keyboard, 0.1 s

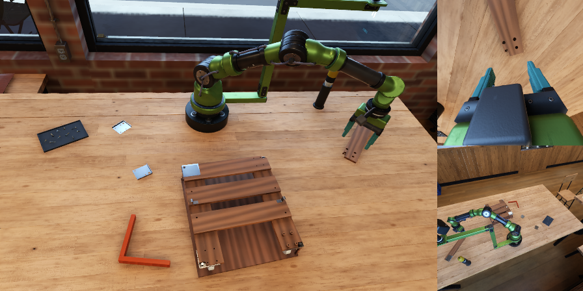R 537 675 676, -1 100 0, 76 1 -65, 72. Camera 778, 6 74 67, 100 -8 0

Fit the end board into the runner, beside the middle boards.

> d14 f12 w14 q1
